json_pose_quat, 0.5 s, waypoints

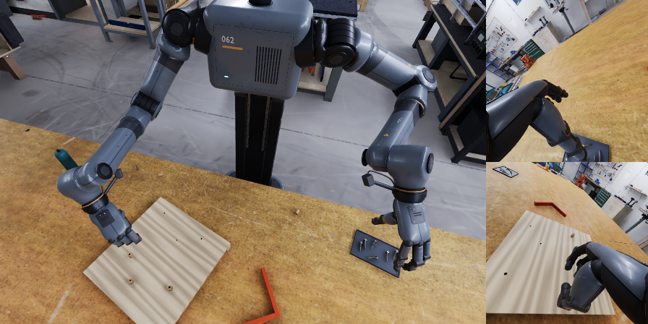R 562 -257 833, -13 6 -99, 64 77 -4, 14, tips 17 25 107, 26 67 109, 6 44 75, -13 40 67. L 456 446 951, 0 0 -100, -90 -43 0, 96, tips 17 13 122, 29 -106 123, 6 -107 125, -18 -107 121. Base. Camera 780 136 1542, -63 -15 -76, -25 97 2
{"right": {"position": [0.562, -0.257, 0.833], "rotation": [0.073, -0.342, -0.937, -0.007], "gripper": 0.014, "thumb": [0.017, 0.025, 0.107], "index": [0.026, 0.067, 0.109], "middle": [0.006, 0.044, 0.075], "ring": [-0.013, 0.040, 0.067]}, "left": {"position": [0.456, 0.446, 0.951], "rotation": [0.002, 0.845, -0.534, 0.000], "gripper": 0.096, "thumb": [0.017, 0.013, 0.122], "index": [0.029, -0.106, 0.123], "middle": [0.006, -0.107, 0.125], "ring": [-0.018, -0.107, 0.121]}, "base": [0.000, 0.000, 0.000]}

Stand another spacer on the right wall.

{"right": {"position": [0.411, -0.293, 0.828], "rotation": [0.173, -0.580, -0.793, -0.065], "gripper": 0.013, "thumb": [0.017, 0.026, 0.107], "index": [0.026, 0.066, 0.109]}}
